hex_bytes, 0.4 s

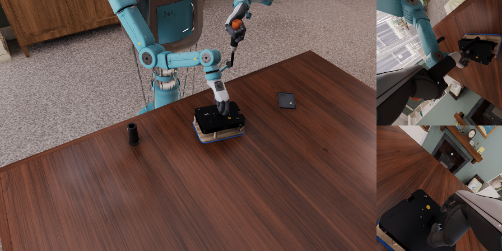R 137 836 901, 1 100 -1, 31 -1 -95, 22, tips 17 21 106, 17 72 108, 7 44 74. L 216 576 1028, 40 27 -87, 91 -24 34, 0, tips 37 -65 102, 19 -34 73, 5 -34 72. Base. Camera 1698, 0 72 70, 100 0 0

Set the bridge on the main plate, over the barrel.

8028056A7800800800C56800800800800800800800800800800800800800800800FFF800800800800800800800800800800800800
